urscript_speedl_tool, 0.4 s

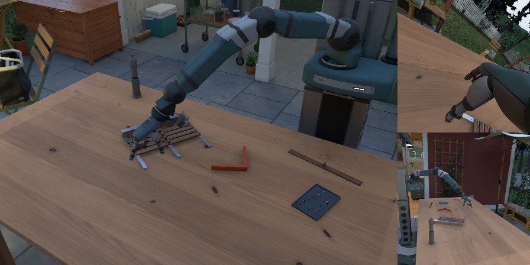R -187 764 1018, -1 100 0, -94 -1 -34, 65, tips 15 -7 125, 15 101 125, 7 44 74. Base. Camera 880, -1 55 83, 100 1 0

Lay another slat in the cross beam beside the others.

speedl(in_tool([0.223, -0.014, -0.001, 0.00, 0.00, -0.31]), a=5)
rq_move(84)
set_thumb([0.000, 0.000, 0.000])
set_index([0.000, 0.000, 0.000])
set_middle([0.000, 0.000, 0.000])
set_base([0.000, 0.000, 0.000])
